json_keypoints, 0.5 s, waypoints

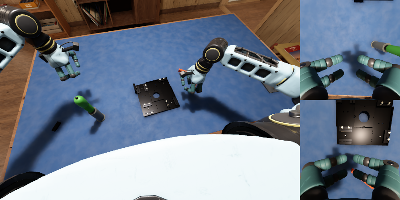R 381 -264 866, -2 20 -98, 99 10 0, 10, tips 19 -13 109, 19 13 109, -19 13 109, -19 -13 109. L 510 229 961, 1 -12 -99, -100 -7 0, 26, tips 19 21 109, 19 -21 109, -19 -21 109, -19 21 109. Base. Camera 113 -13 1368, 43 -10 -90, -22 -97 0
{"right": {"points": [384.2, -288.4, 983.8, 366.5, -265.4, 866.4, 396.1, -262.4, 866.3], "thumb": [18.6, -12.9, 109.2], "index": [18.6, 13.1, 109.2], "middle": [-18.6, 13.4, 108.9], "ring": [-18.6, -13.3, 109.4]}, "left": {"points": [509.3, 243.3, 1080.1, 487.0, 227.0, 961.1, 533.3, 230.1, 961.0], "thumb": [18.5, 21.4, 108.6], "index": [18.6, -21.2, 108.6], "middle": [-18.6, -21.1, 108.9], "ring": [-18.6, 21.2, 108.6]}, "base": [0.0, 0.0, 0.000]}

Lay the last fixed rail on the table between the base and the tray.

{"right": {"points": [385.1, -288.2, 983.5, 367.4, -265.0, 866.2, 396.7, -262.0, 866.1], "index": [18.6, 12.7, 109.1], "middle": [-18.6, 14.4, 109.7], "ring": [-18.6, -13.7, 110.0]}, "left": {"points": [510.3, 243.5, 1079.5, 487.7, 227.3, 960.5, 534.2, 230.5, 960.4], "thumb": [18.5, 21.5, 108.6], "index": [18.6, -21.4, 108.7], "middle": [-18.6, -21.5, 108.4], "ring": [-18.6, 21.4, 108.7]}, "base": [-2.1, 117.4, 0.000]}
